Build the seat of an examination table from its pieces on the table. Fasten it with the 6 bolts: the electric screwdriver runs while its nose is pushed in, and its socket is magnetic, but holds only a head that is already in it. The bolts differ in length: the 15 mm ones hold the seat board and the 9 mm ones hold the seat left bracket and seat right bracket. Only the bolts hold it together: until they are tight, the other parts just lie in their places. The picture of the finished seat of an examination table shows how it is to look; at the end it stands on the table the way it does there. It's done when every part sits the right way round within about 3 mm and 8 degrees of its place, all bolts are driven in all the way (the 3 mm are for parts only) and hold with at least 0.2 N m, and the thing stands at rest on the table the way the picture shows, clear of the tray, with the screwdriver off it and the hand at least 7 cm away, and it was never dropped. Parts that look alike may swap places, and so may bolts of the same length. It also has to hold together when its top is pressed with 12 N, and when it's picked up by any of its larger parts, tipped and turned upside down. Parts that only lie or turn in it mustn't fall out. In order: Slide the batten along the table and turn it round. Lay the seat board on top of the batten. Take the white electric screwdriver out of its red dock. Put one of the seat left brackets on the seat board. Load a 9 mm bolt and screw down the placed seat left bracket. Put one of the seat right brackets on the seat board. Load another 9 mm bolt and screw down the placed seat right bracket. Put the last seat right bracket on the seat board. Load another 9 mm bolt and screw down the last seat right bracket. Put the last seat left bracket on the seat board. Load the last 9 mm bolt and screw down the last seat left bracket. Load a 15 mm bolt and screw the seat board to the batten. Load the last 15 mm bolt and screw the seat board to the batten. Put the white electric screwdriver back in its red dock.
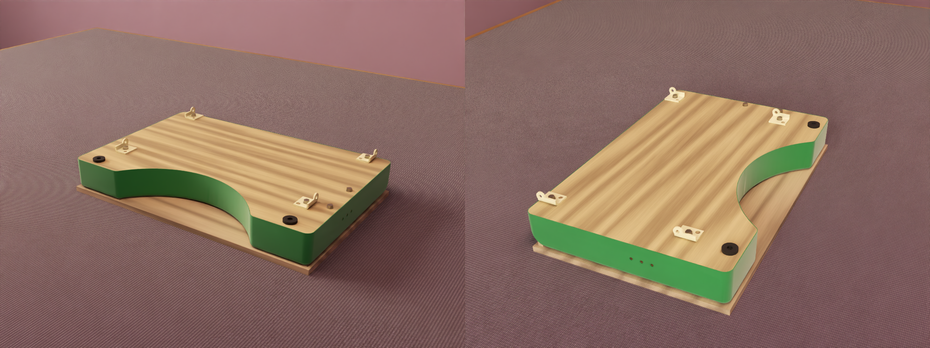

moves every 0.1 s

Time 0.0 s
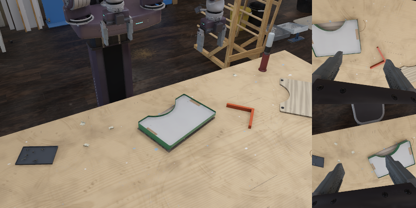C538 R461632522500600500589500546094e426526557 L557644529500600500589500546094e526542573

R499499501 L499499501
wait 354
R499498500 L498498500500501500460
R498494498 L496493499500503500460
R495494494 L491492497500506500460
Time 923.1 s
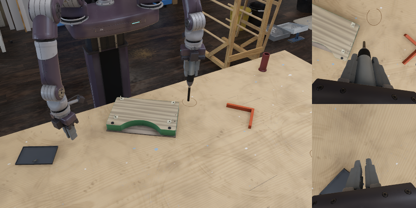C538 R411706457509599505581495442012e406585484 L537664510500600501599500514032e519551547

R453504479498510505500 L507498508500473500500
R454504479498510504500 L504498506500482500500
R452504478498510504500 L502498504500489500500
R451505478498510504500 L501498503500494500500
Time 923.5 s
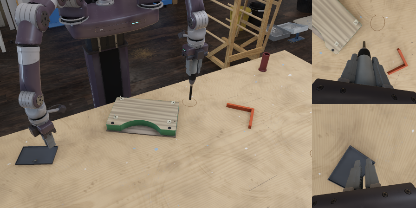C538 R391708448504600502572498431012e395591483 L539664512500600501590500544032e520550549

R455510481498509504500 L501499502500497500500
R463516486498507503500
R477518492499505503500
R491517497499502502500 L500498502
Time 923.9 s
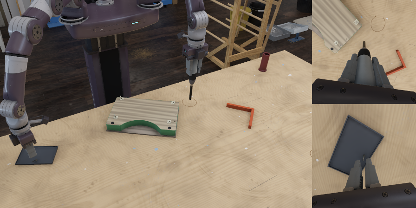C538 R376714441501600501564500423012e387603485 L539664512500600501589500546032e520550549

R498512499
R500507501
R500503501
L500498501
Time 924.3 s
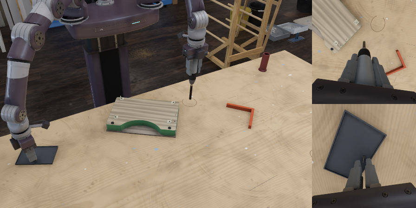C538 R375718441500600500564500423012e387608485 L539664512500600501589500546032e520550549

hold
R500498501
hold
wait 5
R502499502500500500503
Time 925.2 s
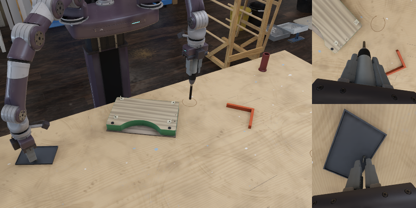C538 R375719441500600500564500423012e387608485 L539664512500600501589500546032e520550549

R507501507500499500500
R512504511500498500495
R511506510500498500500
R508505506
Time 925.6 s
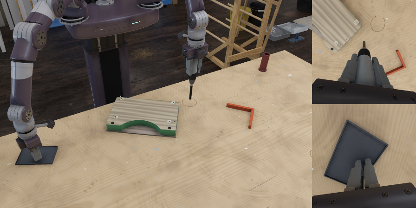C538 R379721444500600500566500425010e389607485 L539664512500600501589500546032e520550549

R504505504
R501504501
hold
R500500501
